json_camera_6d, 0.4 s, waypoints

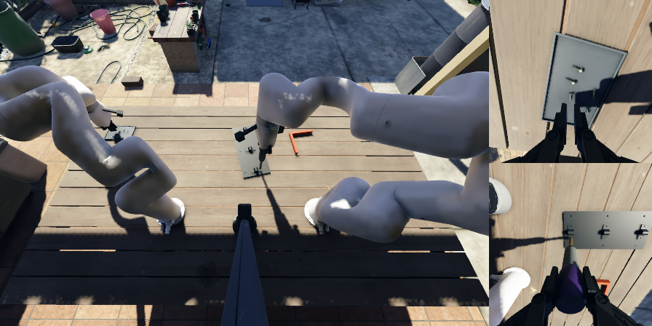R 74 -68 661, 0 46 89, -21 -87 45, 34. L -720 -196 932, -3 46 89, 20 87 -45, 10. Camera 788, 0 -46 -89
{"right": {"position": [0.074, -0.068, 0.661], "rotation": [-0.977, 0.188, -0.097, -0.211, -0.865, 0.454], "gripper": 0.034}, "left": {"position": [-0.720, -0.196, 0.932], "rotation": [0.979, -0.168, 0.116, 0.202, 0.870, -0.450], "gripper": 0.010}}

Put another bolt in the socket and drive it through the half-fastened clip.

{"right": {"position": [0.074, -0.067, 0.664], "rotation": [-0.977, 0.187, -0.098, -0.211, -0.866, 0.453], "gripper": 0.000}, "left": {"position": [-0.720, -0.196, 0.932], "rotation": [0.979, -0.168, 0.116, 0.203, 0.870, -0.450], "gripper": 0.010}}
